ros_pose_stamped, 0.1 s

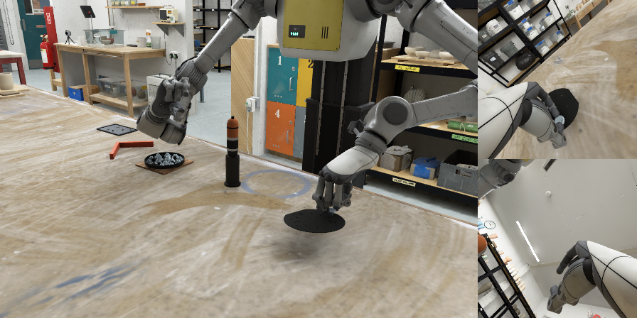R 629 -26 250, 39 92 -1, -23 11 97, 13, tips 16 30 122, 18 72 123, 7 47 80, -11 44 71. L 549 361 61, 8 -3 -100, -96 26 -8, 4, tips 17 -37 122, 19 -66 124, 7 -47 72, -11 -45 64. Base. Camera 1236 718 457, -69 -63 -35, -68 73 1
right_pose: {position: {x: 0.6287, y: -0.0256, z: 0.2502}, orientation: {x: 0.052, y: 0.709, z: 0.665, w: 0.228}}
right_gripper: {position: 0.0134}
right_thumb: {thumb_x: 0.0163, thumb_y: 0.0297, thumb_z: 0.1221}
right_index: {index_x: 0.0181, index_y: 0.0719, index_z: 0.1234}
right_middle: {middle_x: 0.0068, middle_y: 0.0467, middle_z: 0.0803}
right_ring: {ring_x: -0.0107, ring_y: 0.0438, ring_z: 0.0711}
left_pose: {position: {x: 0.5494, y: 0.3612, z: 0.0614}, orientation: {x: -0.606, y: 0.795, z: -0.034, w: 0.024}}
left_gripper: {position: 0.0037}
left_thumb: {thumb_x: 0.0174, thumb_y: -0.0367, thumb_z: 0.1224}
left_index: {index_x: 0.0187, index_y: -0.0662, index_z: 0.1237}
left_middle: {middle_x: 0.0066, middle_y: -0.0471, middle_z: 0.0721}
left_ring: {ring_x: -0.0112, ring_y: -0.0452, ring_z: 0.0638}
base: {forward: 0.0000, left: 0.0000, turn_left: 0.000}

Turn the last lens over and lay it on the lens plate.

right_pose: {position: {x: 0.6254, y: -0.0115, z: 0.2454}, orientation: {x: 0.042, y: 0.704, z: 0.675, w: 0.215}}
right_gripper: {position: 0.0132}
right_thumb: {thumb_x: 0.0163, thumb_y: 0.0300, thumb_z: 0.1223}
right_middle: {middle_x: 0.0068, middle_y: 0.0468, middle_z: 0.0797}
left_pose: {position: {x: 0.5535, y: 0.3584, z: 0.0671}, orientation: {x: -0.657, y: 0.754, z: -0.019, w: 0.013}}
left_gripper: {position: 0.0000}
left_thumb: {thumb_x: 0.0154, thumb_y: -0.0408, thumb_z: 0.1211}
left_index: {index_x: 0.0194, index_y: -0.0619, index_z: 0.1215}
